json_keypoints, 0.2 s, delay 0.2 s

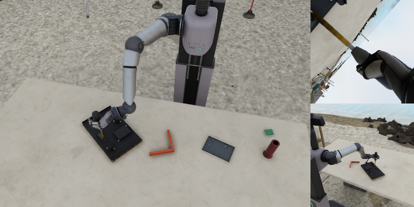R 609 -442 176, 0 -98 -18, 100 0 0, 0, tips 13 37 102, 18 42 103, 4 38 101, -10 39 99. Base. Camera 1224 35 1125, -64 -16 -76, -22 97 -1
{"arm": {"points": [608.9, -324.2, 197.6, 599.4, -442.2, 175.8, 619.4, -442.1, 175.9], "thumb": [12.8, 37.2, 101.5], "index": [17.6, 41.5, 103.1], "middle": [3.7, 38.5, 101.3], "ring": [-9.8, 38.6, 98.9]}, "base": [0.0, 0.0, 0.000]}

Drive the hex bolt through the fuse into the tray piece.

{"arm": {"points": [609.3, -325.6, 195.6, 599.8, -443.5, 173.2, 619.8, -443.5, 173.3], "thumb": [20.7, 60.2, 89.5], "index": [15.7, 19.5, 89.1], "middle": [4.0, 36.1, 99.8], "ring": [-9.8, 38.4, 98.8]}}
